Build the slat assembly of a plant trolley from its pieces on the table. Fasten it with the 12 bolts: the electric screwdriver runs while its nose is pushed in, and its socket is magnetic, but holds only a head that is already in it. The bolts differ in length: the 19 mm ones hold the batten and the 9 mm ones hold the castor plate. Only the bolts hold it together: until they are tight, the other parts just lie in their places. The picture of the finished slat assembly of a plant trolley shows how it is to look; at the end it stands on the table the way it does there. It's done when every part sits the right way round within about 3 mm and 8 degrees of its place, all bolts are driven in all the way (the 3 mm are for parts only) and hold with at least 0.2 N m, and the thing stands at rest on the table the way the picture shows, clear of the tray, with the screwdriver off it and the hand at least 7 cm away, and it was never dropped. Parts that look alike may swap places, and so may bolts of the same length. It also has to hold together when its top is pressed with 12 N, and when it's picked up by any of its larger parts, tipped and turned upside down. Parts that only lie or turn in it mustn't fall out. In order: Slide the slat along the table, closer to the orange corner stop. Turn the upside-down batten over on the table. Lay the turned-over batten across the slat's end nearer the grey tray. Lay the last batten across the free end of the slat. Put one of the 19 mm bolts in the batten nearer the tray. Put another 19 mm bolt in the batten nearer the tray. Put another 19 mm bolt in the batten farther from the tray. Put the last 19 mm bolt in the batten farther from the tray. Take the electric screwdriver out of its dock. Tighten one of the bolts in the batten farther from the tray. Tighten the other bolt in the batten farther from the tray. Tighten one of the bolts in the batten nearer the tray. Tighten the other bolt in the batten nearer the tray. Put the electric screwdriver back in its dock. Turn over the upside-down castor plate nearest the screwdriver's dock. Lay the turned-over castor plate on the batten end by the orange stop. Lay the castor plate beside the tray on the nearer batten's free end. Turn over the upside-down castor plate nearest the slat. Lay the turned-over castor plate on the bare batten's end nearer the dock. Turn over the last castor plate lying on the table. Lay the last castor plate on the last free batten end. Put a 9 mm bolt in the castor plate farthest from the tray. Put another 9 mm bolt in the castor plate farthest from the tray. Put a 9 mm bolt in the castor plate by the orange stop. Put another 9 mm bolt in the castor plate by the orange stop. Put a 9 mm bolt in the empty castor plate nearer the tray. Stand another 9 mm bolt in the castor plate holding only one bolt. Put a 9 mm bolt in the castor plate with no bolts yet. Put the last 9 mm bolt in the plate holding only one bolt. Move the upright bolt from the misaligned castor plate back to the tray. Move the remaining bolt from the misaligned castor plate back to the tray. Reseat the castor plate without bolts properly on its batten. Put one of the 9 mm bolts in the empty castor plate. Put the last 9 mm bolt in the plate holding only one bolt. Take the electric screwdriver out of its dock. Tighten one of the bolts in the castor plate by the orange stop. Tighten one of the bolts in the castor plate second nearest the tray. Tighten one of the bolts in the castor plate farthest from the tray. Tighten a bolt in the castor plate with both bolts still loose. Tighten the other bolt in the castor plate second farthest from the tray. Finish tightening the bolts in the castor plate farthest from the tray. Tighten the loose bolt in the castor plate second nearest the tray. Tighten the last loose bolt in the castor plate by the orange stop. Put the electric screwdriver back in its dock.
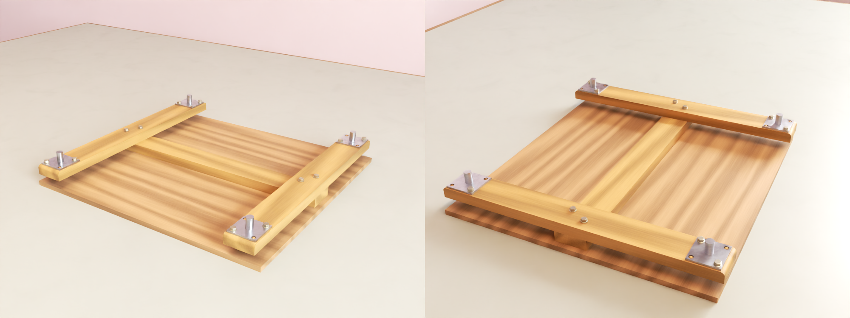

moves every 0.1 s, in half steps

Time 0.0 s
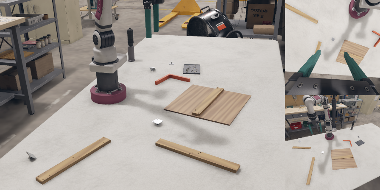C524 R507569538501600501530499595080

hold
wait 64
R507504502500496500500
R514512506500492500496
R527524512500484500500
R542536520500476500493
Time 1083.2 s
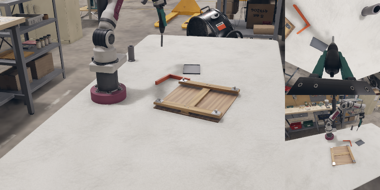C524 R524601718523597504468504595035

R427492569502504499500
R425494568501504497500
R421496563503504497500
R418500559504504499500
R414502554504504499500
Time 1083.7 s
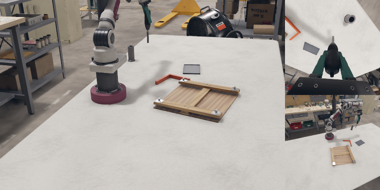C524 R503600735525597504473503596035

R413504550506506498500
R413504544506506498500
R419510536504504501500
R434526525504504501500
R455540516
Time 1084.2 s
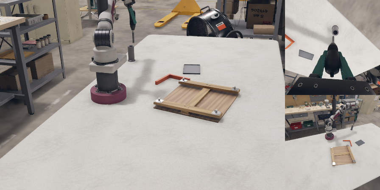C524 R482603745527596506478500597035

R474552510
R490560503
R496564499
R497560499
R499552498
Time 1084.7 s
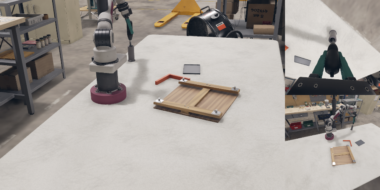C524 R478619746527596506478500598035

R499542498
R499532498
R501524497
R502518499
R500514500
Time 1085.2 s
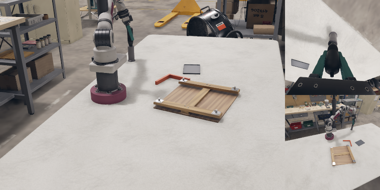C524 R478628746527596507478500598035

R499510498
R499508498
hold
hold
R498502501
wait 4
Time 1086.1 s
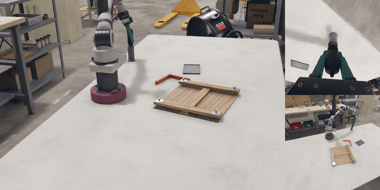C524 R478630745527596506478500597035

R500504500501502502524
hold
hold
hold
hold
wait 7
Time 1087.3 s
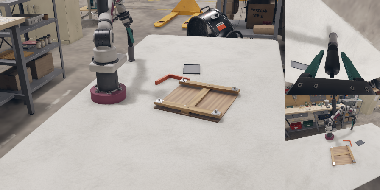C524 R478630745526596506479499598059

R494498500
R487494498
R477488495
R468484491
R459476490
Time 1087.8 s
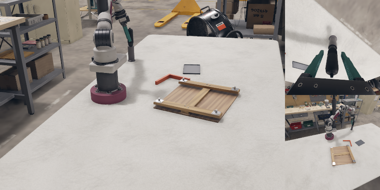C524 R473627744527596507479499598059

R453466492
R458456492500500500500
R467448494
R477444495
R484446495
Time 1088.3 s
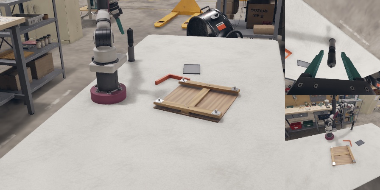C524 R464614742527596507478499598059

R493454498
R499470498
R500484500
hold
R500500500
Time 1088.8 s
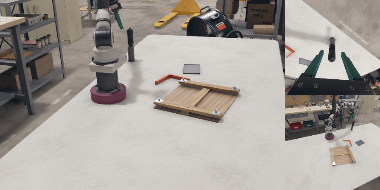C524 R463608742527596507478499598059

hold
hold
hold
hold
hold
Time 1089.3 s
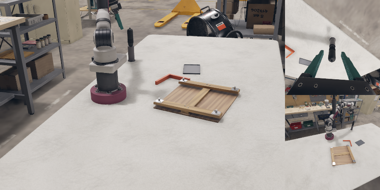C524 R463609742527596507478499598059

hold
hold
hold
hold
hold
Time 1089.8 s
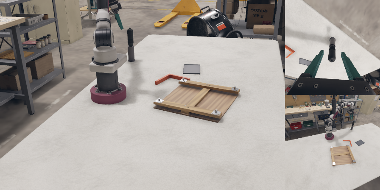C524 R463609742527596507478499598059

done
